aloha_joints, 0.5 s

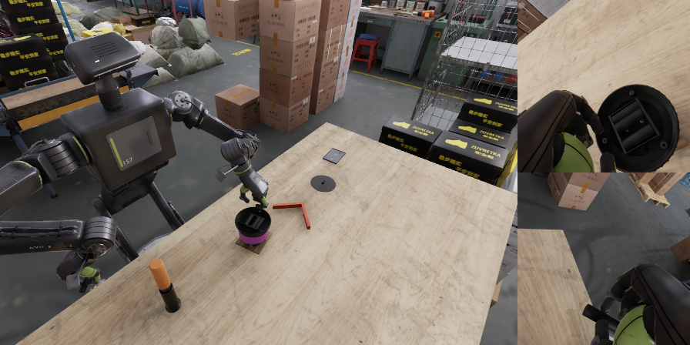R joints 108 58 -116 116 104 -112 -164, 324 -341 172, 0 1 -100, -77 -64 0, 3, tips 17 33 107, 18 57 109, 7 45 63, -10 43 56, -22 42 51. L joints 44 35 -38 121 35 -113 61, 448 182 150, -16 -3 -99, -95 -26 16, 14, tips 17 -27 107, 17 -67 108, 7 -44 74, -10 -40 66, -21 -39 59. Torso joints 389. Base. Camera 939 -324 884, -52 57 -64, 75 67 -1
[0.766, 0.613, -0.669, 2.105, 0.611, -1.974, 1.071, 0.14, 0.017, -0.027, 0.107, 0.017, -0.067, 0.108, 0.007, -0.044, 0.074, -0.010, -0.040, 0.066, -0.021, -0.039, 0.059, 1.893, 1.019, -2.028, 2.031, 1.815, -1.959, -2.860, 0.03, 0.017, 0.033, 0.107, 0.018, 0.057, 0.109, 0.007, 0.045, 0.063, -0.010, 0.043, 0.056, -0.022, 0.042, 0.051, 0.389, 0.000, 0.000, 0.000]

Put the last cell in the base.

[0.767, 0.611, -0.670, 2.106, 0.610, -1.977, 1.073, 0.14, 0.017, -0.028, 0.106, 0.017, -0.067, 0.108, 0.007, -0.044, 0.074, -0.010, -0.040, 0.066, -0.021, -0.039, 0.059, 1.893, 1.023, -2.029, 2.031, 1.812, -1.959, -2.863, 0.00, 0.017, 0.040, 0.103, 0.020, 0.049, 0.105, 0.007, 0.045, 0.063, -0.011, 0.042, 0.056, -0.021, 0.041, 0.051, 0.389, 0.022, 0.119, 0.004]
